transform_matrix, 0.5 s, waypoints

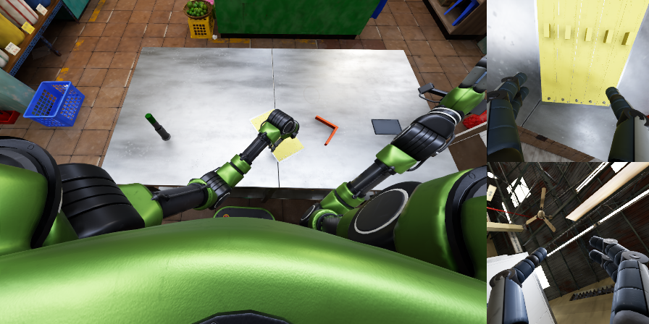R 461 -524 1346, 52 -20 83, -42 79 45, 65, tips 0 -42 146, 12 41 147, -12 41 146. L 497 -173 822, 0 0 -100, 54 -84 0, 120, tips 0 69 146, 12 -68 147, -12 -68 147. Base. Camera 90 -3 1577, 36 2 -93, 6 -100 0
right matrix: 0.744 -0.416 0.523 0.461 0.582 0.788 -0.202 -0.524 -0.328 0.454 0.828 1.346; gripper: 0.065; thumb: 0.000 -0.042 0.146; index: 0.012 0.041 0.147; middle: -0.012 0.041 0.146
left matrix: 0.841 0.541 0.000 0.497 0.541 -0.841 0.003 -0.173 0.001 -0.003 -1.000 0.822; gripper: 0.120; thumb: 0.000 0.069 0.146; index: 0.012 -0.068 0.147; middle: -0.012 -0.068 0.147
base: 0.000 0.000 0.000

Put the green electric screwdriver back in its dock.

right matrix: 0.745 -0.416 0.521 0.460 0.583 0.786 -0.206 -0.520 -0.324 0.457 0.828 1.348; index: 0.012 0.040 0.146; middle: -0.012 0.040 0.146
left matrix: 0.836 0.549 0.002 0.497 0.549 -0.836 -0.008 -0.170 -0.003 0.008 -1.000 0.823
base: 0.000 -0.027 -0.002
